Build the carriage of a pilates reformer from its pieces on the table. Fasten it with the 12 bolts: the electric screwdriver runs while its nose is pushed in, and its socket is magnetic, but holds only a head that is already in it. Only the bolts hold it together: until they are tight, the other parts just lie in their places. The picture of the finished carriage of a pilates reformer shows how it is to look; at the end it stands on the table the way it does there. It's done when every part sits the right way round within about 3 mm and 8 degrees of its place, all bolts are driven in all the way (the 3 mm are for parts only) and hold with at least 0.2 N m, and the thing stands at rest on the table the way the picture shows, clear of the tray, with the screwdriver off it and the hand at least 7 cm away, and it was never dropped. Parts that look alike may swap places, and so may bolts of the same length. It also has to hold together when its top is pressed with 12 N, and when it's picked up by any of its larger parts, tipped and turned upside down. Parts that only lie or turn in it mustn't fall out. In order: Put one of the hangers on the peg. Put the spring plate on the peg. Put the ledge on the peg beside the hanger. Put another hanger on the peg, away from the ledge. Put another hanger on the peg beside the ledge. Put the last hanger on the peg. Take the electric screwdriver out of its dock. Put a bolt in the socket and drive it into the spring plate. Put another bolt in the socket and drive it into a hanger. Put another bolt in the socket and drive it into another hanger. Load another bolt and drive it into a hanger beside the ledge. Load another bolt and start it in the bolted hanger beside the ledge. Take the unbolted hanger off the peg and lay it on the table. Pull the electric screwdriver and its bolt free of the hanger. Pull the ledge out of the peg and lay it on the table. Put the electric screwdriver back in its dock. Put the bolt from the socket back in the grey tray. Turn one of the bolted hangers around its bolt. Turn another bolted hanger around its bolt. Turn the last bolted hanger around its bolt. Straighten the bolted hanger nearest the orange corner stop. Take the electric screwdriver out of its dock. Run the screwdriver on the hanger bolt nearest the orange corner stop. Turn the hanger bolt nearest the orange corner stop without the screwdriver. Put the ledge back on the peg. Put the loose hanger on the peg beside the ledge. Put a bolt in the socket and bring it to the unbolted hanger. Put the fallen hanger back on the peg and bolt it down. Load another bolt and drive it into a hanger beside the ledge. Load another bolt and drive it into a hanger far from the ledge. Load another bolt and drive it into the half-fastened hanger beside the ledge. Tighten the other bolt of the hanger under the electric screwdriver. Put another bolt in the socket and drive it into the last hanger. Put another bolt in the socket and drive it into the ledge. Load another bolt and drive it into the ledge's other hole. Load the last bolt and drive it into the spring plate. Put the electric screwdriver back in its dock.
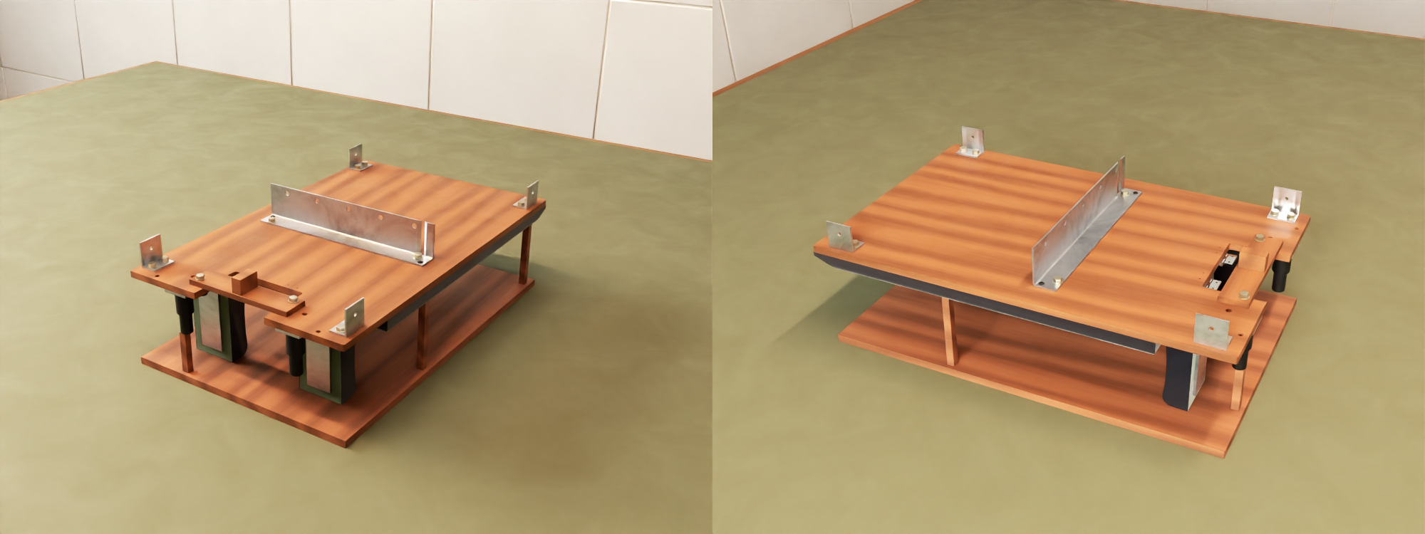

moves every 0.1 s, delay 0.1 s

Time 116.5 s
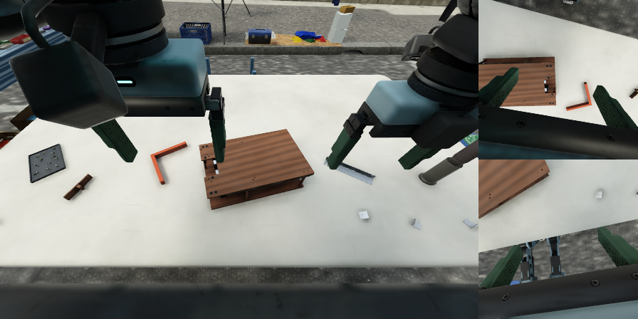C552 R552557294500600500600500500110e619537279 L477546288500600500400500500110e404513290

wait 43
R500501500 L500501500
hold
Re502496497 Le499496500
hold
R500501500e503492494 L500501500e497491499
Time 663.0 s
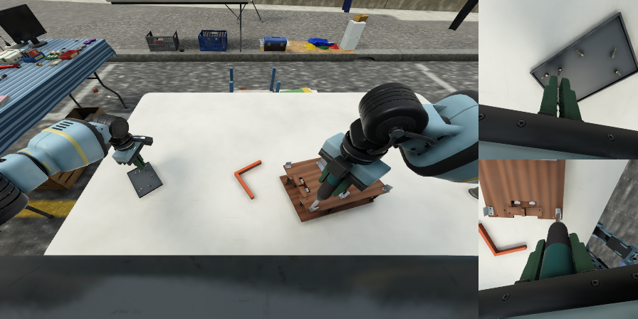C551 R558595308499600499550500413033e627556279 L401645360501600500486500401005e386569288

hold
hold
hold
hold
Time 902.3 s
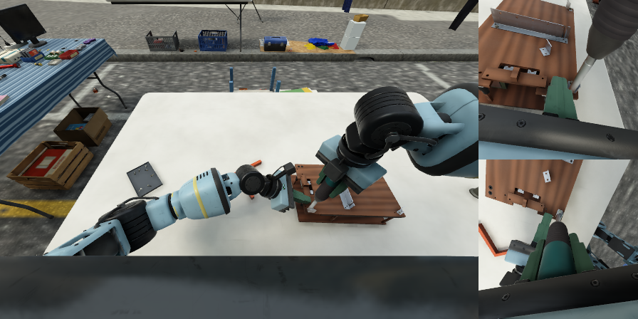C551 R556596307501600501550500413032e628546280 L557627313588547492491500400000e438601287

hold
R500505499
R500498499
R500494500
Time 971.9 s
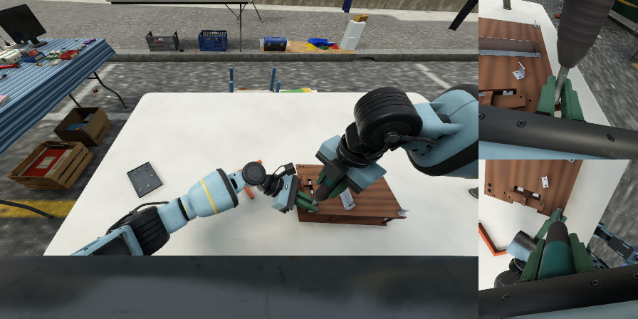C551 R556596307500600500550500413033e628546280 L560623307591531473472500404010e443605283

L500501502499483500500
L500501502500483500500
L499501502500483500500
L500501502500484500500
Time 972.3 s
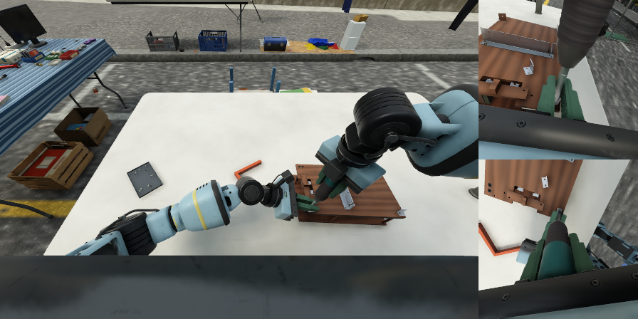C551 R556596307500600500550500413033e628546280 L560623308595531500500500400010e436607280

L500500501500484500500
L500500502500483500500e510527460
L499500502500487500500
hold
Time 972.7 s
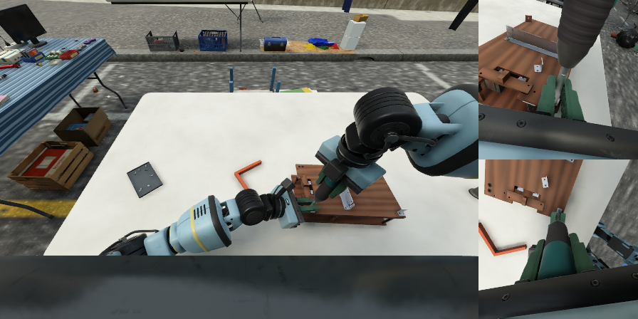C551 R556596307500600500550500413033e628546280 L560623308593531519520500402010e439616267

hold
hold
L500501501
L500501501500500500514
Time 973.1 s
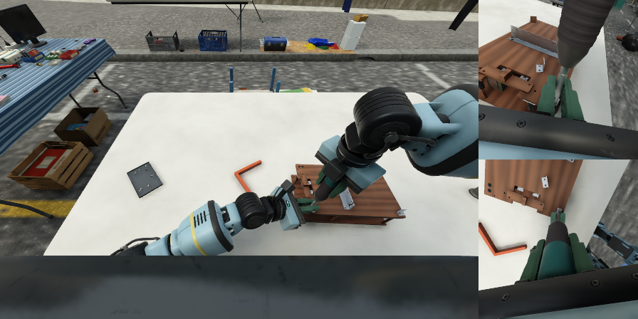C551 R556596307500600500550500413033e628546280 L560623308593531519520500402010e439616267

hold
hold
hold
hold
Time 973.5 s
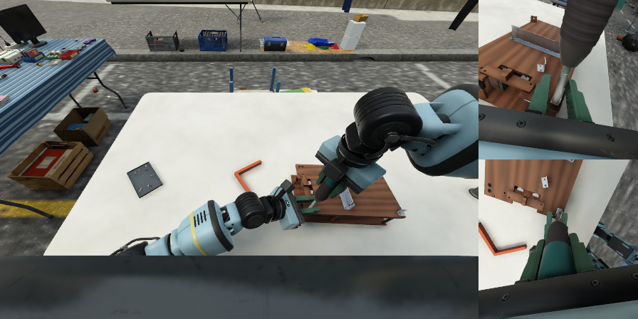C551 R556596307500600500550500413033e628546280 L560624309593531520521500402024e439616267

hold
hold
hold
hold
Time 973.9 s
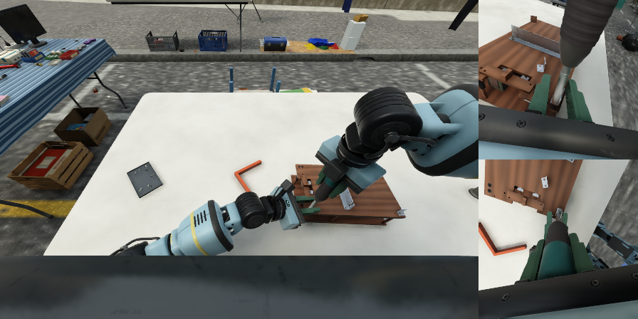C551 R556596307500600500550500413033e628546280 L560624309593531519520500402024e439616267

hold
hold
hold
hold
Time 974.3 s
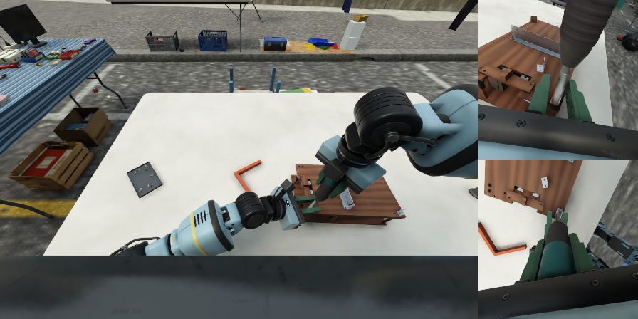C551 R556596307500600500550500413033e628546280 L560624309593531519520500402024e439616267

hold
hold
hold
hold
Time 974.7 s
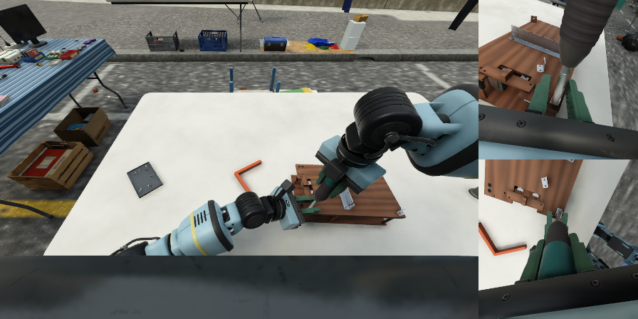C551 R556596307500600500550500413033e628546280 L560624309593531519520500402024e439616267

hold
hold
hold
hold
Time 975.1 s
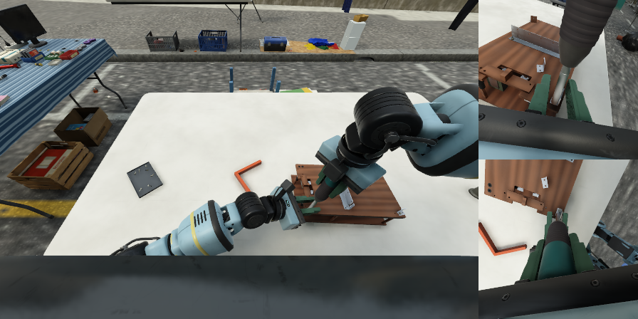C551 R556596307500600500550500413033e628546280 L560624309593531519520500402024e439616267

hold
hold
hold
hold
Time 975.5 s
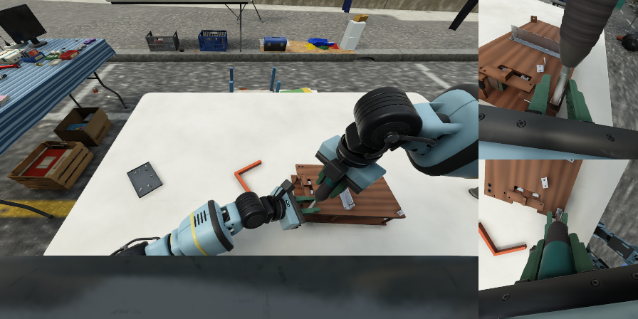C551 R556596307500600500550500413033e628546280 L560624309593531519520500402024e439616267

hold
hold
hold
hold
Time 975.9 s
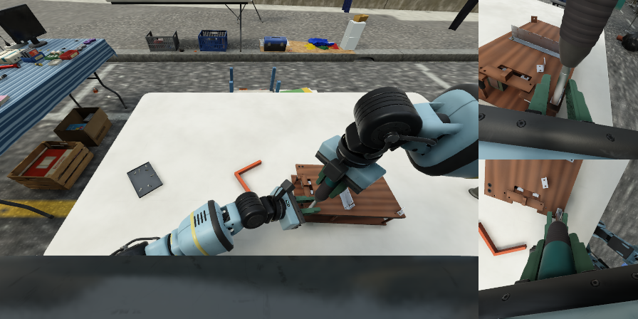C551 R556596307500600500550500413033e628546280 L560624309593531519520500402024e439616267

hold
hold
hold
hold
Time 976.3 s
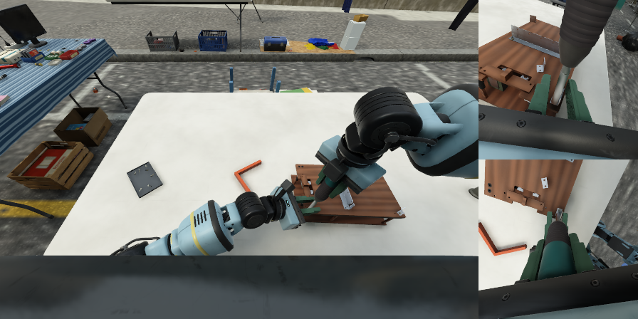C551 R556596307500600500550500413033e628546280 L560624309593531519520500402024e439616267

hold
hold
hold
hold
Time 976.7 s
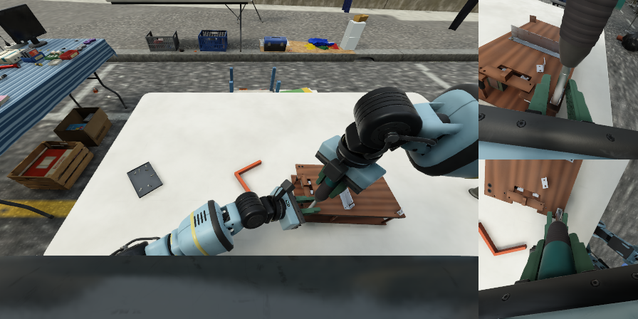C551 R556596307500600500550500413033e628546280 L560624309593531519520500402024e439616267

hold
hold
hold
hold
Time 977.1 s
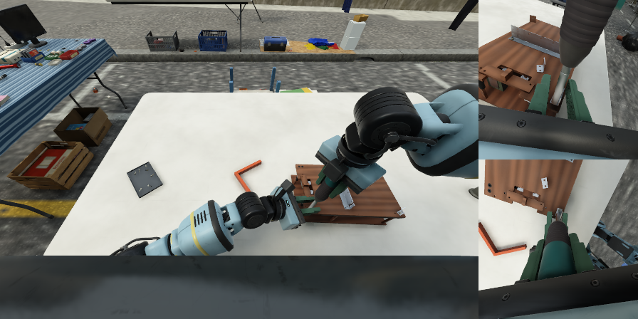C551 R556596307500600500550500413033e628546280 L560624309593531519520500402024e439616267

hold
hold
hold
hold
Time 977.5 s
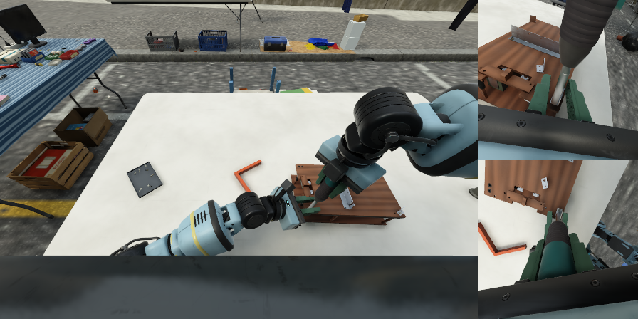C551 R556596307500600500550500413033e628546280 L560624309593531519520500402024e439616267

hold
hold
hold
hold
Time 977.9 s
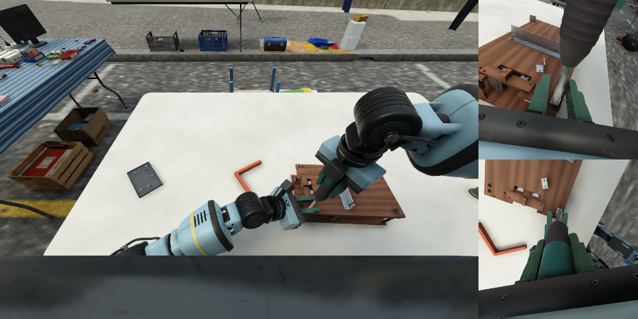C551 R556596307500600500550500413033e628546280 L560624309593531519520500402024e439616267

hold
hold
hold
hold
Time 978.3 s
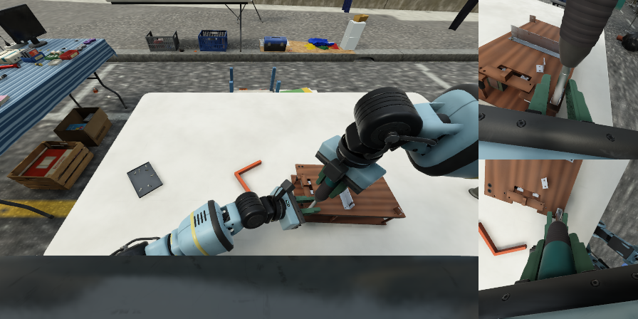C551 R556596307500600500550500413033e628546280 L560624309593531519520500402024e439616267

hold
hold
hold
hold
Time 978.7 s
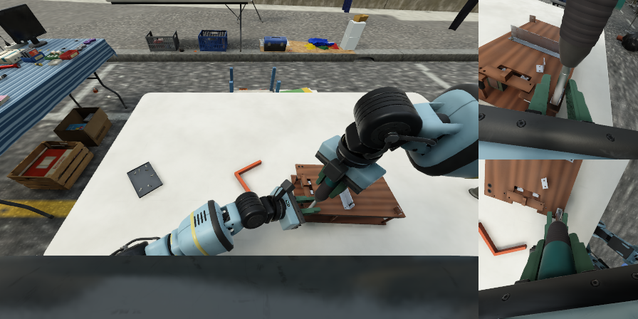C551 R556596307500600500550500413033e628546280 L560624309593531519520500402024e439616267

hold
hold
hold
hold
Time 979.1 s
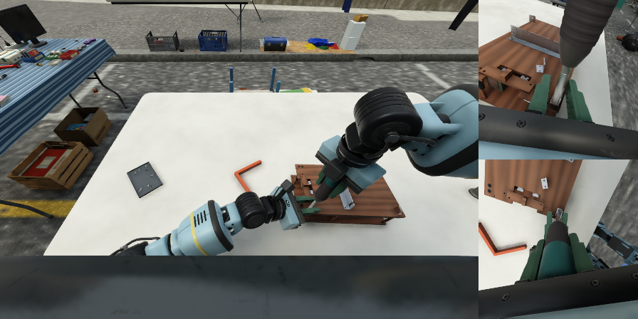C551 R556596307500600500550500413033e628546280 L560624309593531519520500402024e439616267

hold
hold
hold
hold
